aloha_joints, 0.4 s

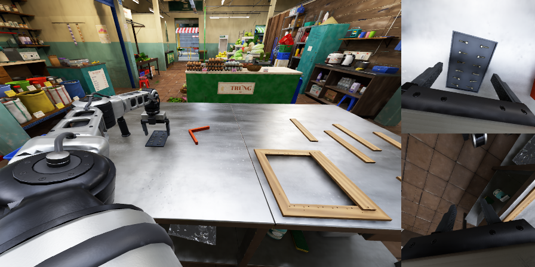R joints 89 63 -74 115 -84 104 56, 389 -270 931, 1 0 -100, 7 100 0, 54. L joints 70 79 -77 47 -89 83 -167, 355 679 797, 0 0 -100, 71 -71 0, 110. Torso joints 310. Base. Head 47 33. Camera 101 65 1203, 57 61 -55, 73 -68 0
[1.220, 1.374, -1.338, 0.823, -1.545, 1.447, -2.916, 1.00, 1.560, 1.101, -1.293, 2.001, -1.462, 1.817, 0.983, 0.49, 0.310, 0.000, 0.000, 0.000, 0.817, 0.582]

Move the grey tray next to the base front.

[1.211, 1.370, -1.337, 0.818, -1.542, 1.438, -2.919, 1.00, 1.561, 1.101, -1.293, 2.000, -1.462, 1.818, 0.983, 0.49, 0.310, 0.000, 0.000, 0.000, 0.816, 0.582]
